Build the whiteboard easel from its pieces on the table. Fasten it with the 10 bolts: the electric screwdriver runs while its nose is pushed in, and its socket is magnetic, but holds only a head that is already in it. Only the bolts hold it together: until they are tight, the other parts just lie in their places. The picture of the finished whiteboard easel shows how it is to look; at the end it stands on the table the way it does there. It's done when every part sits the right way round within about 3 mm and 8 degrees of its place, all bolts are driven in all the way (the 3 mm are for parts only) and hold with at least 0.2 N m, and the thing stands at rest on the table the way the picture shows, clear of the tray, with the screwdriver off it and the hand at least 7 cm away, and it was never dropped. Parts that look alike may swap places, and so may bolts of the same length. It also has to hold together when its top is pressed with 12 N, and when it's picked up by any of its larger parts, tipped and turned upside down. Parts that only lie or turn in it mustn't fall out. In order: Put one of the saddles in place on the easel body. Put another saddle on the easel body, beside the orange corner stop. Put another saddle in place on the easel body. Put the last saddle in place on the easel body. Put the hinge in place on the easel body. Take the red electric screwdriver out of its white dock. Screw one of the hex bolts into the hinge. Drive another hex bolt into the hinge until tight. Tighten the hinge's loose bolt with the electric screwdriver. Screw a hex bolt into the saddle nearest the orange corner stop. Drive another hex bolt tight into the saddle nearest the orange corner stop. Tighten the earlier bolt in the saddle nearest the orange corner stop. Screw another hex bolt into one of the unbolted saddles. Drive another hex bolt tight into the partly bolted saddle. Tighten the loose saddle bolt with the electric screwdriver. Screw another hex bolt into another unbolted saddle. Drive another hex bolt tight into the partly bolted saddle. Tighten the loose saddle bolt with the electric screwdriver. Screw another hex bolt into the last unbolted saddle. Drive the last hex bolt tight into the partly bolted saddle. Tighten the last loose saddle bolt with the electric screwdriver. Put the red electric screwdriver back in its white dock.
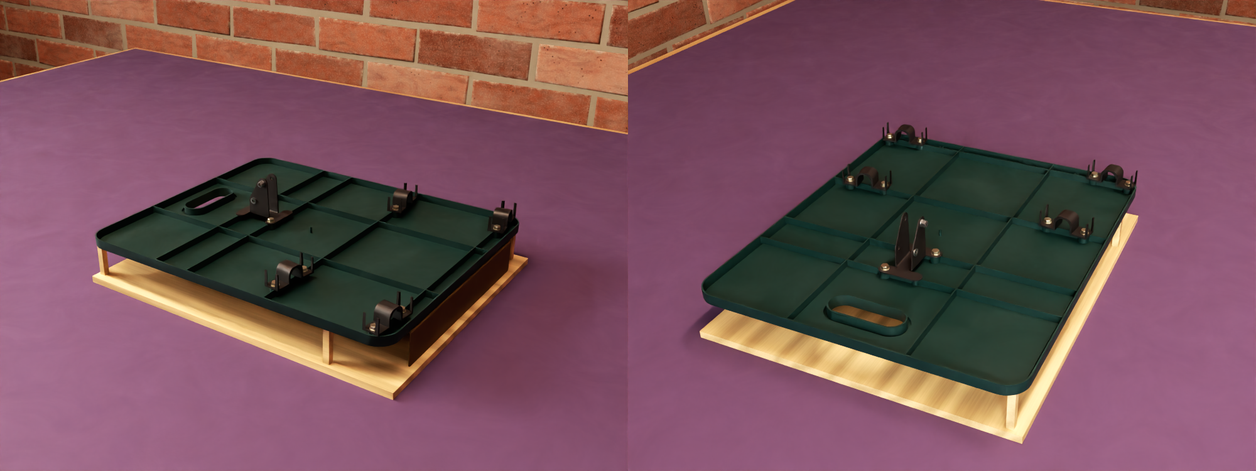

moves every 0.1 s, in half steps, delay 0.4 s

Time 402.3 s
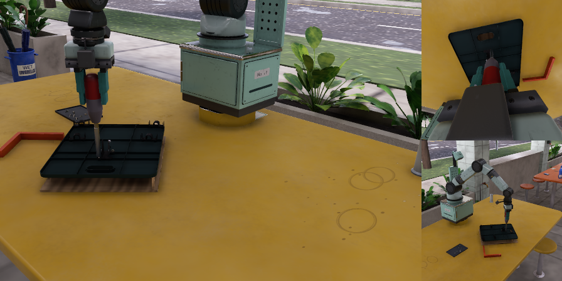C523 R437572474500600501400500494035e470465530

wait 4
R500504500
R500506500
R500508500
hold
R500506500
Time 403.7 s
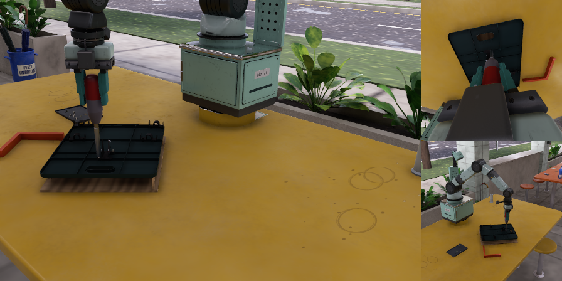C523 R437573474500600501400500494035e469466531

hold
hold
hold
R500508500
hold
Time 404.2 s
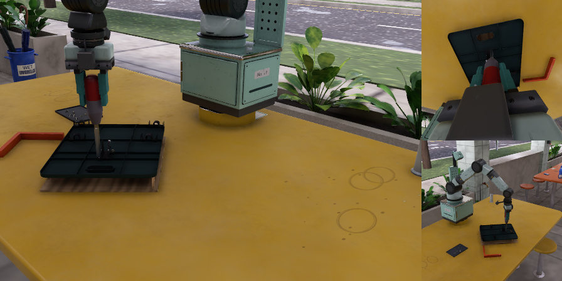C523 R437573474500600501400500494035e468466531

hold
hold
hold
hold
R500508500
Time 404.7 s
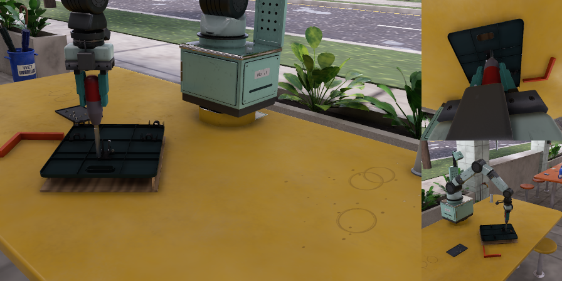C523 R437573474500600501400500494035e468466530

hold
hold
hold
hold
R500508500
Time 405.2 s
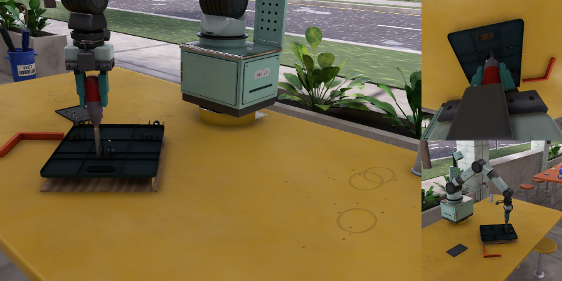C523 R437574474500600501400500494035e468466530

hold
hold
hold
R500508500
hold
